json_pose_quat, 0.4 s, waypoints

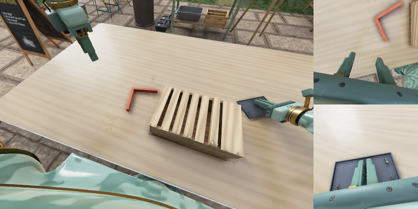R 630 -341 19, 70 46 -54, 54 -84 0, 6. L 451 330 245, -1 0 -100, -50 -86 1, 49. Base. Head 18 57. Camera 196 22 460, 52 17 -84, 31 -95 0
{"right": {"position": [0.630, -0.341, 0.019], "rotation": [0.136, -0.843, -0.249, -0.458], "gripper": 0.006}, "left": {"position": [0.451, 0.330, 0.245], "rotation": [0.002, 0.966, -0.260, -0.003], "gripper": 0.049}, "base": [0.000, 0.000, 0.000], "head": [0.313, 0.993]}

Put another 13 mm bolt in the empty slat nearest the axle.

{"right": {"position": [0.582, -0.276, 0.088], "rotation": [0.113, -0.894, -0.257, -0.350], "gripper": 0.005}, "left": {"position": [0.452, 0.331, 0.245]}}
